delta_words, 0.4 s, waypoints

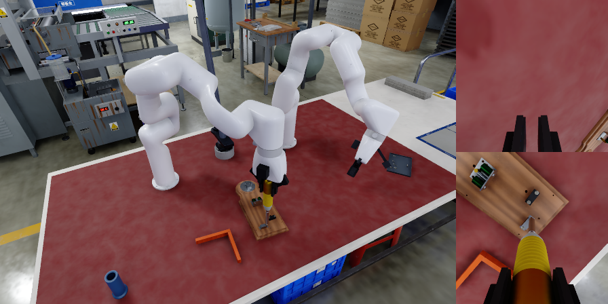R 97 637 648, 0 100 -1, 85 -1 -53, 34. L 481 771 860, -45 84 -31, -45 -51 -73, 10. Camera 858, -3 60 80, 100 6 0

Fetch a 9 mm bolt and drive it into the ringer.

R up 2 close 13 L right 71 down 3 away 28 tipaway 17 ccw 35 tipleft 4
